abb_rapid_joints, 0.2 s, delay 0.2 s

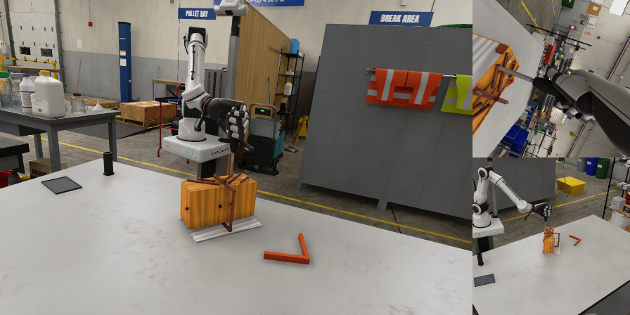R joints -43 12 118 -53 -48 -18, 463 569 298, 67 65 -35, -69 72 1, 0, tips 92 136 113, 31 50 89, 8 51 78, -18 52 68, -42 62 70. Torso joints 482. Base. Camera 1173 1024 503, -81 -51 -30, -56 82 10
MoveAbsJ [-43.4,12.4,118.1,-53.4,-48.4,-17.8], vmax, fine, tool0;
g_MoveTo 0.0;
Set_thumb [91.5,135.9,113.2];
Set_index [31.0,49.5,88.5];
Set_middle [8.0,50.7,78.1];
Set_ring [-17.6,52.0,67.6];
Set_little [-41.8,62.1,70.4];
Set_torso [482.2];
Set_base [0.0,0.0,0.0];

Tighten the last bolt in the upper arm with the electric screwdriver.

MoveAbsJ [-43.4,13.0,118.8,-50.7,-49.6,-20.6], vmax, fine, tool0;
g_MoveTo 0.5;
Set_thumb [90.9,135.3,113.4];
Set_index [31.1,50.5,86.6];
Set_middle [7.7,53.8,78.9];
Set_ring [-17.5,54.0,65.7];
Set_little [-41.9,63.0,69.9];
Set_base [0.0,0.1,0.0];
